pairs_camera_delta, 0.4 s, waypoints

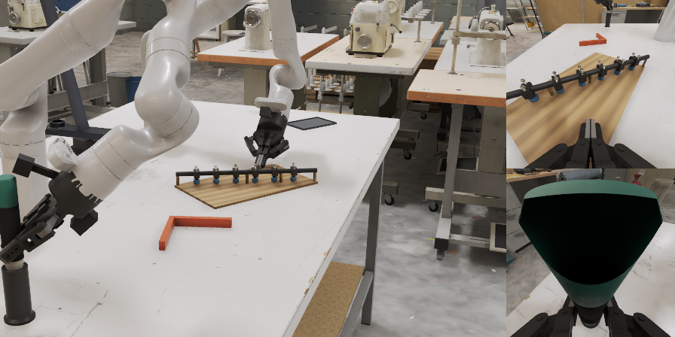R -362 115 1040, -76 65 5, -21 -31 93, 30. L 20 -20 1784, -25 79 -56, -95 -10 29, 0. Camera 1326, 1 -95 -31

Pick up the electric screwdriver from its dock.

R: position x=+2 y=-26 z=-8 rotation rx=+0.0 ry=+0.5 rz=-0.2 grip=-30 | L: position x=-1 y=+10 z=+3 rotation rx=+1.3 ry=-0.7 rz=-0.2 grip=+1
